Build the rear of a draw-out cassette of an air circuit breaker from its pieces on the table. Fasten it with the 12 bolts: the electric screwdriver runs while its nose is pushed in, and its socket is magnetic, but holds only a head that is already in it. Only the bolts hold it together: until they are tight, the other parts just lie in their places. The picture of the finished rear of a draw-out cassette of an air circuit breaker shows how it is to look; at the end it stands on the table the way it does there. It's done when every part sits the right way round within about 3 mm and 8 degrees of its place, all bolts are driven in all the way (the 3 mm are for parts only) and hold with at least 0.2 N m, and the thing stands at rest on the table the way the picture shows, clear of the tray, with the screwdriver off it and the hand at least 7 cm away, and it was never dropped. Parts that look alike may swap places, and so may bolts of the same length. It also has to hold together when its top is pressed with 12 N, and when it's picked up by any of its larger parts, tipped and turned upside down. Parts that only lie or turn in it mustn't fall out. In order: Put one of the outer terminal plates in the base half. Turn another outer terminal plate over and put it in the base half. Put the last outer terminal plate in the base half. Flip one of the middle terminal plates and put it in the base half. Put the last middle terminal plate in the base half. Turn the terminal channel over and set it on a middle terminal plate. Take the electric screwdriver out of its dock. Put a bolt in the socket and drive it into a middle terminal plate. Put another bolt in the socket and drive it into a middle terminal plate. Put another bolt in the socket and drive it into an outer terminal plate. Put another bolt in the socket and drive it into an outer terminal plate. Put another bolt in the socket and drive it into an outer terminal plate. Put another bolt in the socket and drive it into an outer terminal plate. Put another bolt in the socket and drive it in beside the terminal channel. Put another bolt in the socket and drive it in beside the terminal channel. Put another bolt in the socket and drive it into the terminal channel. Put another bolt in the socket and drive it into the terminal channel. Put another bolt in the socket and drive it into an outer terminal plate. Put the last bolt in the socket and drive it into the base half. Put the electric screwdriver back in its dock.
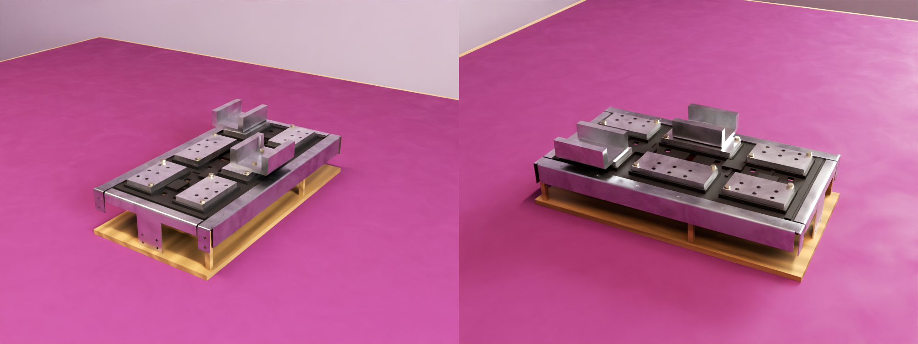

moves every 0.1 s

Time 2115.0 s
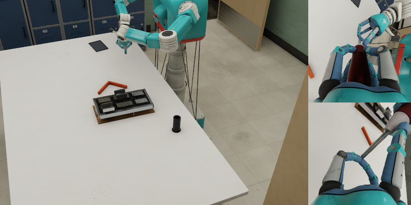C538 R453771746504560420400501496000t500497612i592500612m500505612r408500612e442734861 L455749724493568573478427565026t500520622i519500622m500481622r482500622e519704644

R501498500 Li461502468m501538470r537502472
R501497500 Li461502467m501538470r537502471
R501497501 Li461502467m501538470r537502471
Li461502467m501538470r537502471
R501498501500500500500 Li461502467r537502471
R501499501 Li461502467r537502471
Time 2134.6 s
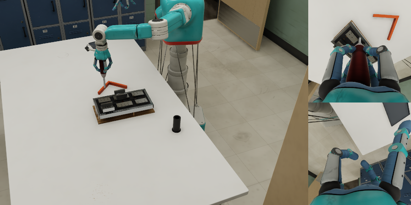C538 R447744847500600500438500579013t500487611i594500610m500513611r408500612e483687911 L432747643498600500456499590026t500520622i519500622m500481622r482500622e505686639

L489500463499493501500i461501467m502538469r536501472
L492499472500494501500i461501467m502538469r536501472
L495498482500496501500i461501467m502538469r536501472
L498497490499498500500i461501467m502538469r536501472
L500497496i461501467m502538469r536501472
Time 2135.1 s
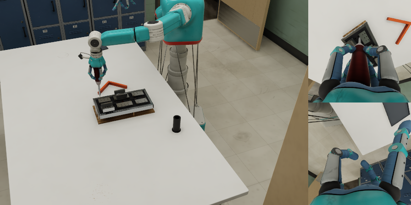C538 R447744847500600500438500579013t500487611i594500610m500513611r408500612e483687911 L427748629498600500447499585026t500520622i519500622m500481622r482500622e500689641

Li461501467m502538469r536501472
Li461501467m502538469r536501472
Li461501467m502538469r536501472
Li461501467m502538469r536501472
Li461501467m502538469r536501472
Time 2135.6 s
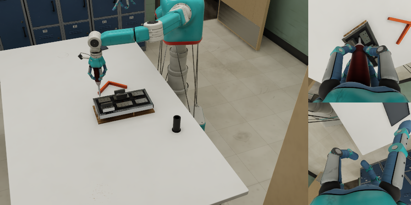C538 R447744847500600500438500579013t500487611i594500610m500513611r408500612e483687911 L427748629498600499447499585026t500520622i519500622m500481622r482500622e500689641

Li461501467m502538469r536501472
Li461501467m502538469r536501472
Li461501467m502538469r536501472
Li461501467m502538469r536501472
Li461501467m502538469r536501472
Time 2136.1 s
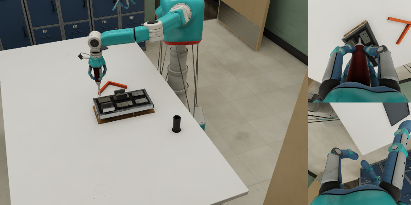C538 R447744847500600500438500579013t500487611i594500610m500513611r408500612e483687911 L427748629498600499447499585026t500520622i519500622m500481622r482500622e500689641

Li461501467m502538469r536501472
Li461501467m502538469r536501472
Li461501467m502538469r536501472
Li461501467m502538469r536501472
Li461501467m502538469r535501472
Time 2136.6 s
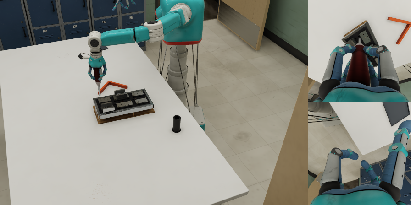C538 R447744847500600500438500579013t500487611i594500610m500513611r408500612e483687911 L427748629498600499447499585026t500520622i519500622m500481622r482500622e500689641

Li461501467m502538469r535501472
Li461501467m503538469r535501472
Li461501468m503538470r535501473
Li461501468m503538470r535501473
Li461501467m503538469r535501472
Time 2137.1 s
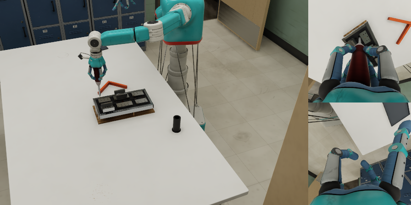C538 R447744847500600500438500579013t500487611i594500610m500513611r408500612e483687911 L427748629498600499447499585026t500520622i519500622m500481622r482500622e500689641

Li461501467m503538469r535501472
Li461501467m503538469r535501473
Li461501467m503538469r535501473
Li461501467m503538469r535501473
Li461501467m503538469r535501473
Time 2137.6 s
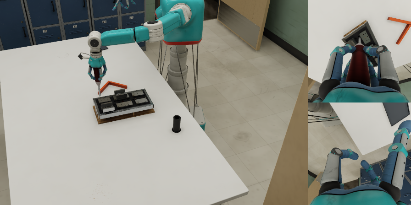C538 R447744847500600500438500579013t500487611i594500610m500513611r408500612e483687911 L427748629498600499447499585026t500520622i519500622m500481622r482500622e500689641

Li461501467m503538469r535501473
Li461501467m503538469r535501473
Li461501467m503538469r535501473
Li461501467m503538469r535501473
Li461501467m503538469r535501473
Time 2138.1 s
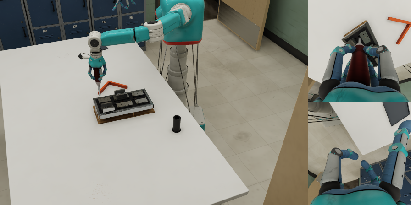C538 R447744847500600500438500579013t500487611i594500610m500513611r408500612e483687911 L427748629498600499447499585026t500520622i519500622m500481622r482500622e500689641

Li461501467m503538469r535501473
Li461501467m503538469r535501473
Li461501467m503538469r535501473
Li461501467m503538469r535501473
Li461501467m503538469r535501473
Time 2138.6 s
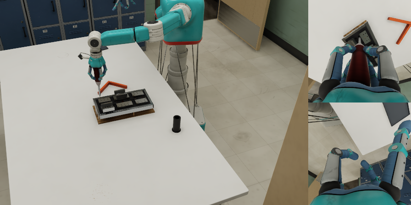C538 R447744847500600500438500579013t500487611i594500610m500513611r408500612e483687911 L427748629498600499447499585026t500520622i519500622m500481622r482500622e500689641

Li461501467m503538469r535501473
Li461501467m503538469r535501473
Li461501467m503538469r535501473
Li461501467m503538469r535501473
Li461501467m503538469r535501473
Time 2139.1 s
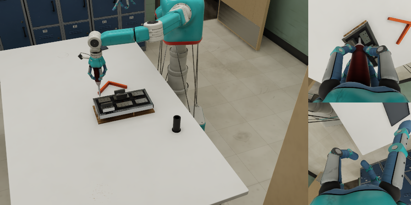C538 R447744847500600500438500579013t500487611i594500610m500513611r408500612e483687911 L427748629498600499447499585026t500520622i519500622m500481622r482500622e500689641

Li461501467m503538469r535501473
Li461501467m503538469r535501473
Li461501467m503538469r535501473
Li461501467m503538469r535501473
Li461501467m503538469r535501473
